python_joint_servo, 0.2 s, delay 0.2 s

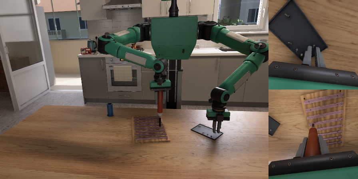R joints 84 26 -103 96 -97 75 60, 570 -76 180, -1 0 -100, 20 -98 0, 29. L joints 71 37 -107 84 -104 60 -125, 598 234 26, 1 0 -100, -5 100 0, 10. Torso joints 736. Base. Camera 1617 -32 606, -93 -17 -32, -17 99 -4
right.servo_j([1.461, 0.453, -1.803, 1.670, -1.689, 1.314, 1.041])
right.gripper.move(0.029)
left.servo_j([1.235, 0.650, -1.861, 1.460, -1.823, 1.053, -2.175])
left.gripper.move(0.010)
torso.move(0.736)
base.move(0.000, 0.000, 0.000)

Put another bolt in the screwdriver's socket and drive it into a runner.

right.servo_j([1.458, 0.451, -1.803, 1.667, -1.692, 1.311, 1.041])
right.gripper.move(0.000)
left.servo_j([1.229, 0.640, -1.865, 1.442, -1.817, 1.043, -2.245])
left.gripper.move(0.008)
